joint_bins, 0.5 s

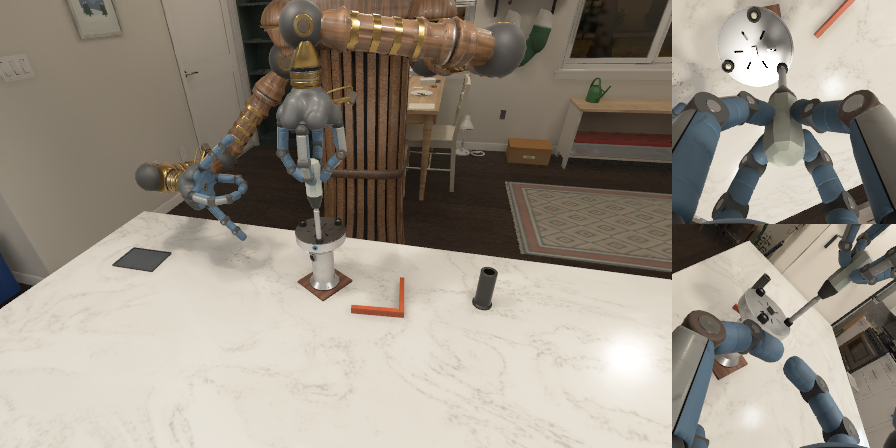R joints 77 39 -71 101 121 -83 21, 609 -232 1017, 9 99 -8, 100 -9 0, 8, tips 0 -14 163, 145 0 158, 0 14 163, -146 0 158. L joints 21 97 -81 91 95 -99 -20, 695 -8 1119, 4 0 -100, 0 100 0, 27, tips 0 22 178, 22 -3 176, -4 -25 178, -24 2 177. Torso joints 292. Base. Camera 1384 189 1434, -83 -18 -53, -19 98 -5

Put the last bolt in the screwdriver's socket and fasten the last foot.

128 129 129 129 129 129 129 11 128 128 128 128 128 128 128 128 128 128 128 128 123 107 152 127 107 104 128 16 128 128 128 128 128 128 128 128 128 128 128 128 125 128 128 128
